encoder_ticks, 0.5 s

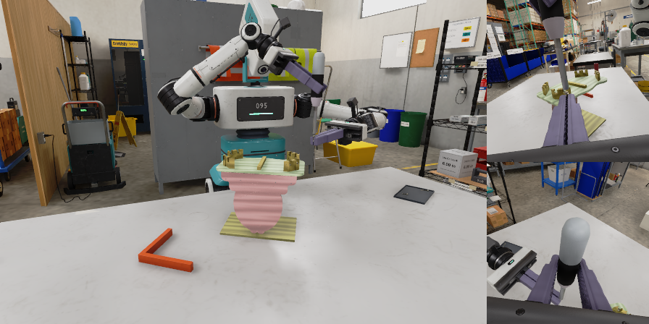R joints 101 24 -56 97 -103 78 29, 539 31 376, 58 59 -57, 71 -70 -1, 32. L joints 74 57 -74 107 -35 24 -64, 529 37 222, 34 -93 -11, -94 -34 0, 2. Torso joints 213. Base. Camera 1328 -427 409, -92 27 -27, 29 96 0
3195,2323,1410,3147,881,2934,2380,32,2887,2695,1204,3268,1652,2318,1325,2,213,0,0,2048

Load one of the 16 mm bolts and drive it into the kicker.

3184,2328,1407,3159,875,2926,2384,0,2887,2695,1204,3268,1653,2317,1325,0,213,0,0,2048
